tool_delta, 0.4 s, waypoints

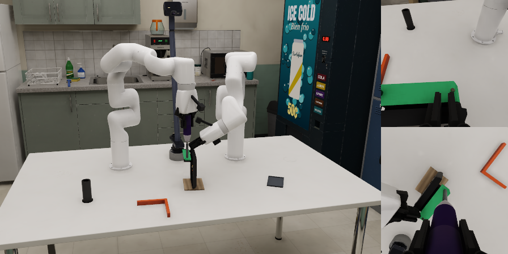R -14 450 1615, 2 100 -1, -74 1 -67, 35. L 21 590 1714, -84 54 -3, -3 0 100, 8. Camera 785, 0 28 96, 100 0 0

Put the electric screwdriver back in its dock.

R501500487500500500465 L498501502500499500501
